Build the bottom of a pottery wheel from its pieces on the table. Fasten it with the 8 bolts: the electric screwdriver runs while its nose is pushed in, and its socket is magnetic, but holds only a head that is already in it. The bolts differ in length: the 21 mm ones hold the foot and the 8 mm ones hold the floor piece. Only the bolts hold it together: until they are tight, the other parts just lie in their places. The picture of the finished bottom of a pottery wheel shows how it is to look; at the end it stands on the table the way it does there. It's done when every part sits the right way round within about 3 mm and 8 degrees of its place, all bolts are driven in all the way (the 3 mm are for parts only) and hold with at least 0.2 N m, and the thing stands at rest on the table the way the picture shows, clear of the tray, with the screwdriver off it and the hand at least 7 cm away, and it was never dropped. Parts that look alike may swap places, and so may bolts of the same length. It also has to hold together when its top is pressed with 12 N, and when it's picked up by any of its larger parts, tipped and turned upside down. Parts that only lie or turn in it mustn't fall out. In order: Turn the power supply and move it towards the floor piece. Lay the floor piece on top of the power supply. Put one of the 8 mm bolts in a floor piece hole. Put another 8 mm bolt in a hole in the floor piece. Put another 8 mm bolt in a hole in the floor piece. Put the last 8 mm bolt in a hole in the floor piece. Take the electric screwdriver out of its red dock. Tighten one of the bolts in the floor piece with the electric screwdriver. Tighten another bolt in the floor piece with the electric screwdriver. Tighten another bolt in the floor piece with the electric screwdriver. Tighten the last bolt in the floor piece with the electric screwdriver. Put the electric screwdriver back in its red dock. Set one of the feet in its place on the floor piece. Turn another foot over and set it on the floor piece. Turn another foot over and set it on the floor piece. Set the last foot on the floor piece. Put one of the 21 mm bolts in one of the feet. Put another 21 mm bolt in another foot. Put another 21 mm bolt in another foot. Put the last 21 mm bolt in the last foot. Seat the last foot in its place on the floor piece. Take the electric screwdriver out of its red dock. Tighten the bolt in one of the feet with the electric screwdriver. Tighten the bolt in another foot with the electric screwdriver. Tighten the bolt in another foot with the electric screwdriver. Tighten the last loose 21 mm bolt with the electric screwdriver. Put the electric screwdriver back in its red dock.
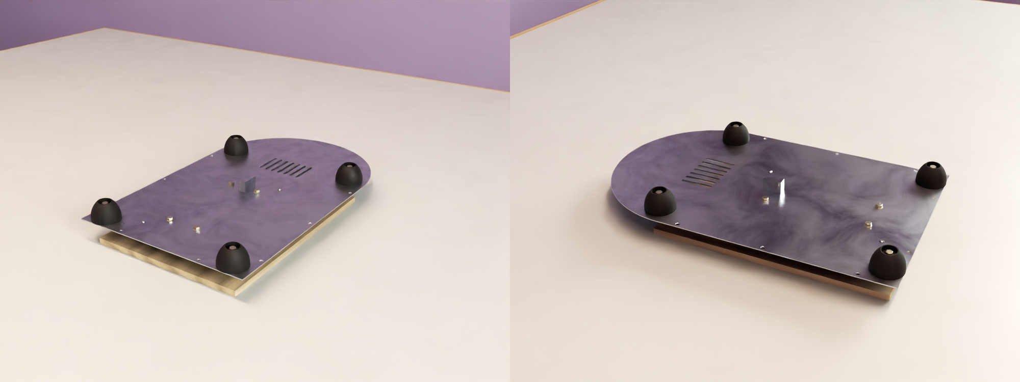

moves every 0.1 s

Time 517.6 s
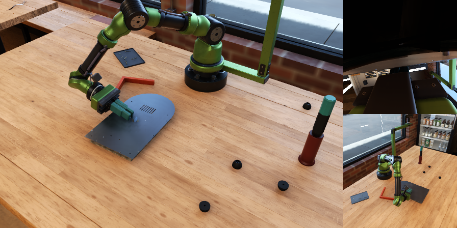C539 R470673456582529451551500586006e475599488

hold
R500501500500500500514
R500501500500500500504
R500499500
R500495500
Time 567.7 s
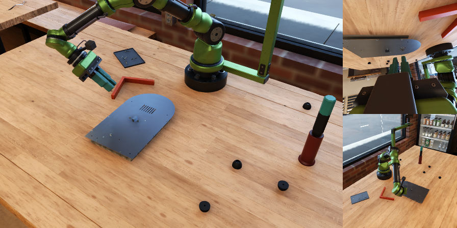C539 R454657477570571487518500598011e484582494

R495500554502481517500
R495501554501481518500
R495501553500481518500
R496502553499481517500
R496502554498481517500
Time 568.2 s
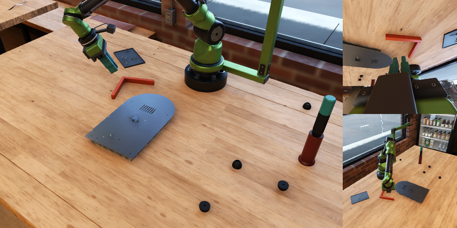C539 R452657506544589507484500599011e495568500

R495503553496481517500
R495504553495482517500
R495505552494482516500
R495506552493481516500
R495508552492481515500
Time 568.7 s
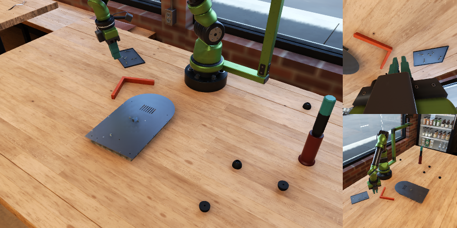C539 R449659534513599507451500587011e504559514

R495510552491482514500
R495512551490482514500
R495513551489482514500e489505531
R496515548489483512500e480511528
R496517542490484510500e473517526
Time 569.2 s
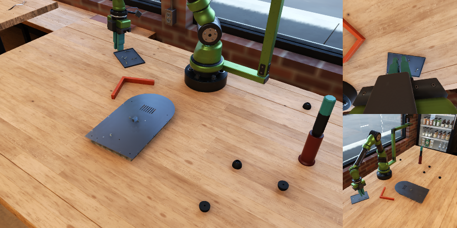C539 R447666560489599487426500568011e500560530

R497519528493488507500e475517518
R498519515497494504500
R499512505e488508502
R499504501500499500500
hold
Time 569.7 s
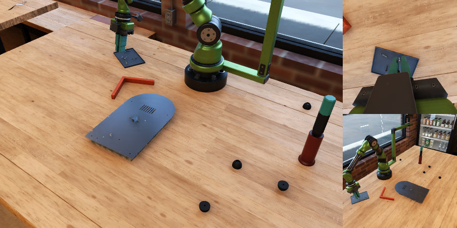C539 R446673569485597479419500559011e492566535

R500500500
hold
hold
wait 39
R500502499499500501500
R500506497496500503500e496504502
